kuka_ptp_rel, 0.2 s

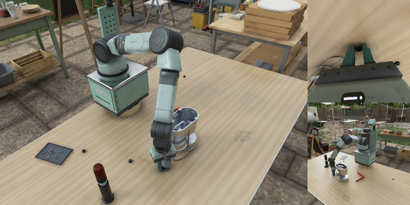R joints -5 67 -33 99 -118 -34 -36, 460 -191 14, 0 0 -100, -50 -86 0, 26. Camera 862 -647 848, -54 57 -62, 75 66 -5

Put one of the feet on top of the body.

PTP_REL {A1 0.02, A2 0.07, A3 0.01, A4 -0.08, A5 -0.01, A6 -0.03, A7 0.02}
GRIP(2.5)
